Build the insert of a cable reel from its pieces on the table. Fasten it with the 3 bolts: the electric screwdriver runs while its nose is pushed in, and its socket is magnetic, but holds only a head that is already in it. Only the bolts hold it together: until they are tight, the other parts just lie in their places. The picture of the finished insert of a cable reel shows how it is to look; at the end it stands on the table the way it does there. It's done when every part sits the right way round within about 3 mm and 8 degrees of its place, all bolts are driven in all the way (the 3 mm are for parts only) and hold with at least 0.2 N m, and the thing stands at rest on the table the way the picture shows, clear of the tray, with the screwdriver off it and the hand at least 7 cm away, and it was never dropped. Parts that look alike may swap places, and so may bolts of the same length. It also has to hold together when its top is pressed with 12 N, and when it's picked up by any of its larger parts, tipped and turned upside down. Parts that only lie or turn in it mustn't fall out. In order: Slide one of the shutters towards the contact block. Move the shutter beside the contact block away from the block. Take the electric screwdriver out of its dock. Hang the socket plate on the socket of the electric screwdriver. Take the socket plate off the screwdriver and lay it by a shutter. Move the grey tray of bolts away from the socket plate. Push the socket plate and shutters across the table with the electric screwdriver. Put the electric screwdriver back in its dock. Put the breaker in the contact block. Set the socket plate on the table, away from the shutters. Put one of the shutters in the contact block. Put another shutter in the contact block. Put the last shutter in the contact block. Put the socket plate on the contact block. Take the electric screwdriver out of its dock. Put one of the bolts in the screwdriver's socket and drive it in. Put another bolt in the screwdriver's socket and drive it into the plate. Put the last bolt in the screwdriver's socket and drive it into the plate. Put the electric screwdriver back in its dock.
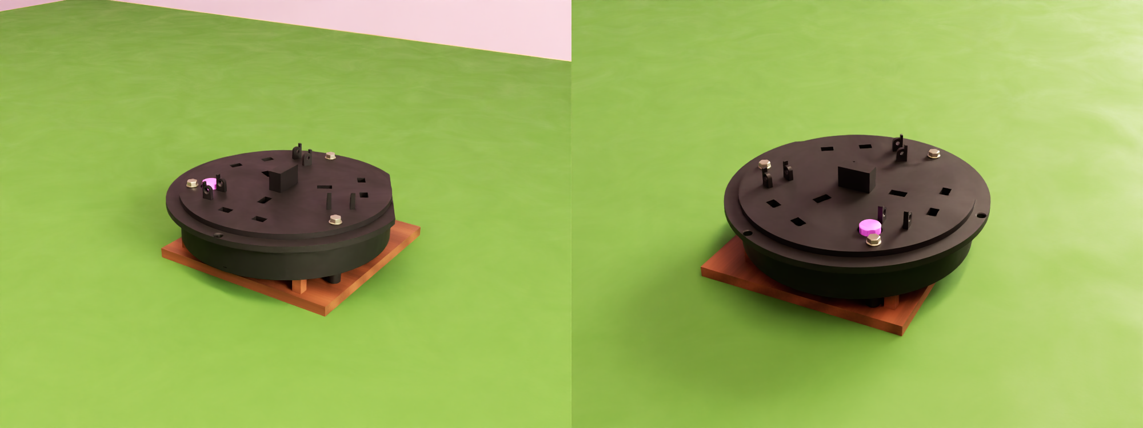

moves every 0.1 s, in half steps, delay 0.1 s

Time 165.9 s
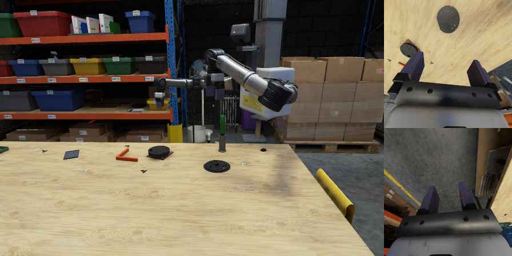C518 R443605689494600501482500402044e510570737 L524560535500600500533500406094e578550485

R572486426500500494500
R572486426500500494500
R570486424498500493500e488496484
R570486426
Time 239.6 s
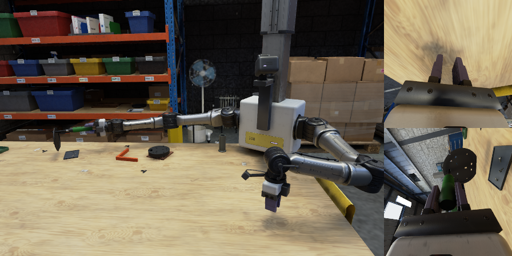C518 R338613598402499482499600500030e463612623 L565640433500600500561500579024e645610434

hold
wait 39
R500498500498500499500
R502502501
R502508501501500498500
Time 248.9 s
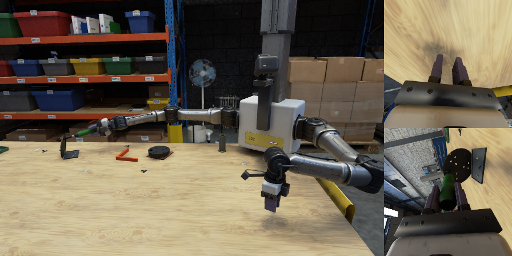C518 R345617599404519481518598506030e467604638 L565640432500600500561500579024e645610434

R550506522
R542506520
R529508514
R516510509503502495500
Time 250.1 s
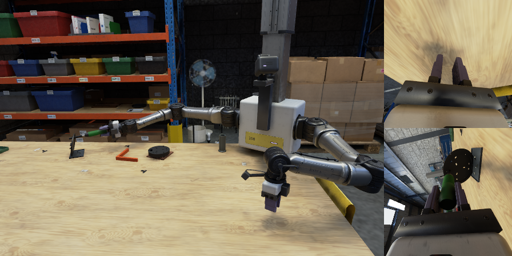C518 R357622604402507481507600502030e474603650 L565640433500600500561500579024e645610434

R501498502498500506500
R494490498498500508500
R486480496496500507500
R483476493496500507500
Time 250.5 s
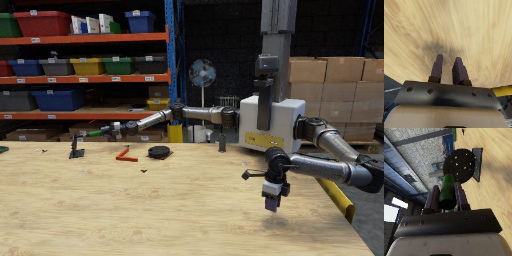C518 R357621604402503481503600501030e474604650 L565640433500600500561500579024e645610434

R483470495
R484468491498500506500
R485466496498500506500
R486466496
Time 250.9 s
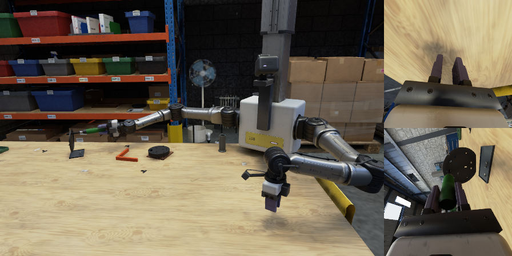C518 R354616603402500481500600499030e472604647 L565640433500600500561500579024e645610434

R490472497499500504500
R493482496
R497490497
hold
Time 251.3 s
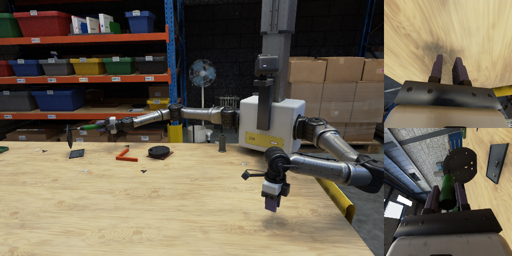C518 R352611602402499481499600499030e471604645 L565640433500600500561500579024e645610434

hold
hold
hold
hold
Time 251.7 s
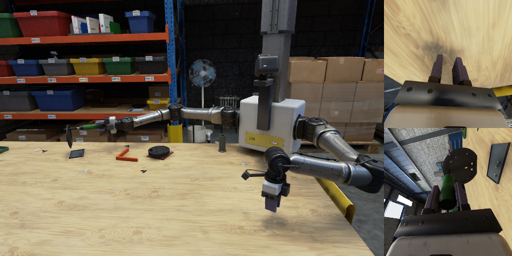C518 R352611602402499481499600499030e471604645 L565640433500600500561500579024e645610434

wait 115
R498496499
R494496498
R486496496
R479496492
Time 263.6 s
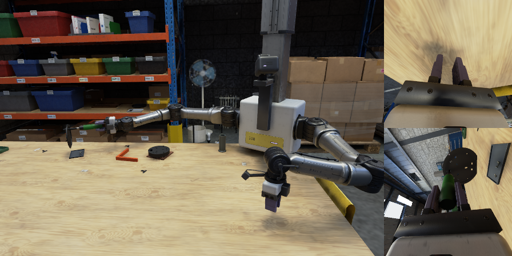C518 R351611602402499481499600499030e470604644 L565640433500600500561500579024e645610434

R476496489
R473498491
R475498491
R481498495
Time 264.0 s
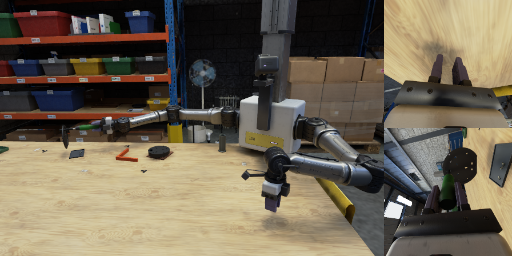C518 R346611600402499481499600499030e467605637 L565640433500600500561500579024e645610434

R489496495
hold
hold
hold
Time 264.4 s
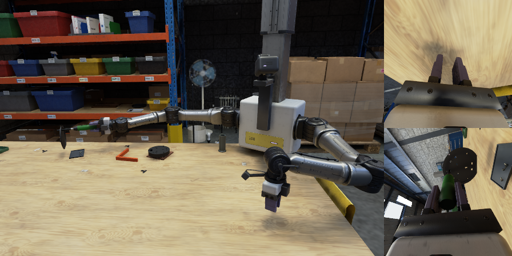C518 R344611600402499481499600499030e466605635 L565640433500600500561500579024e645610434

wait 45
R498500499
R498504499500500500500
R500508500501500498500
R502514501501500496500
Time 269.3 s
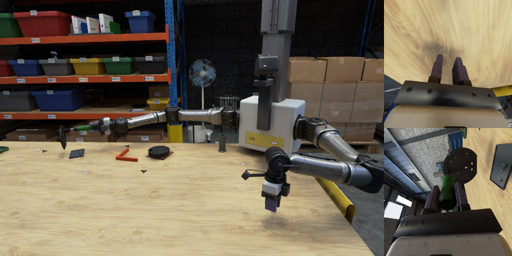C518 R344612600402500481500600500030e466606635 L565640433500600500561500579024e645610434

R502520501501500496500
R500522500502500494500
R500520500
R501512498501500498500
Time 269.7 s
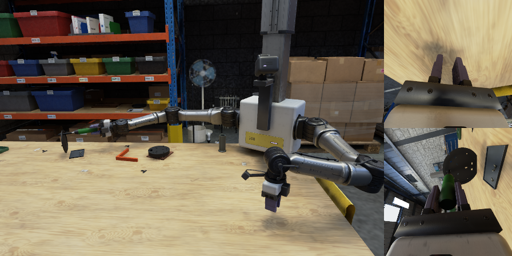C518 R344617600402505481505600501030e466606635 L565640433500600500561500579024e645610434

R500508500
R500500500500500500500
hold
hold
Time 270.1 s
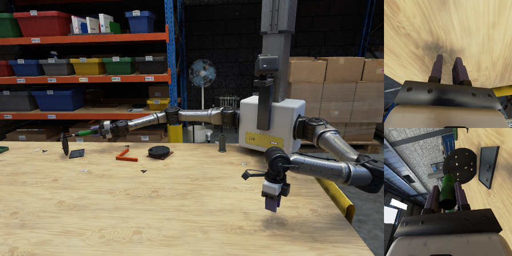C518 R345619600402507481506600502030e466606635 L565640433500600500561500579024e645610434

hold
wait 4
R498498499
R498500499
R499504498
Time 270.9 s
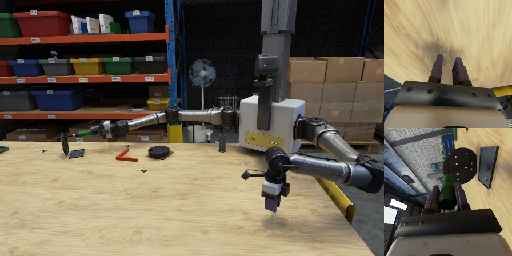C518 R344620600402507481506600502030e466606635 L565640433500600500561500579024e645610434

R501506498e499494498
R501506498
R500506500
R500508500
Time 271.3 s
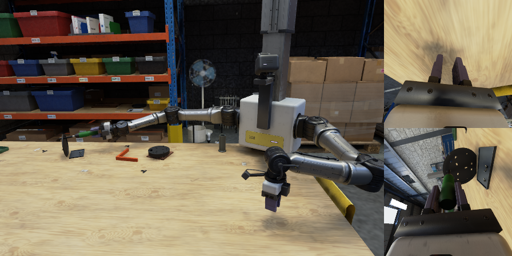C518 R345622600402507481506600502030e466606635 L565640433500600500561500579024e645609434

R499504502
hold
R498502499500500500500
hold
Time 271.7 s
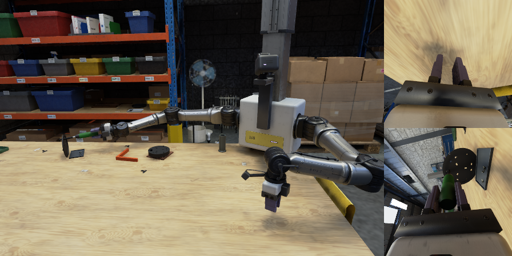C518 R344623600402506481506600501030e466606634 L565640433500600500561500579024e645609435

hold
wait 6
R502500501
R504500501
R506500502
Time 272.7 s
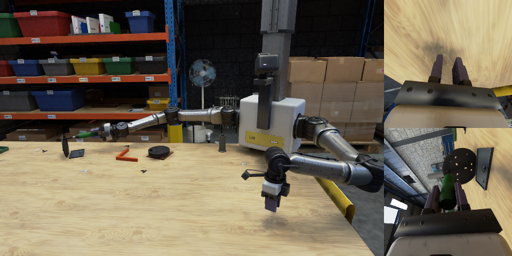C518 R345623600402506481505600501030e466606635 L565640433500600500561500579024e645609434

R510500503
R513500506
R515502506
R515502506501500498500
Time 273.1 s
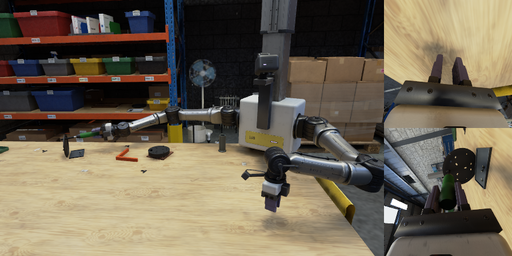C518 R347623601402506481505600501030e468605638 L565640433500600500561500579024e645609434

R514502504501500496500
R508498500504498493500
R500496500505498491500
R494492498503498488500
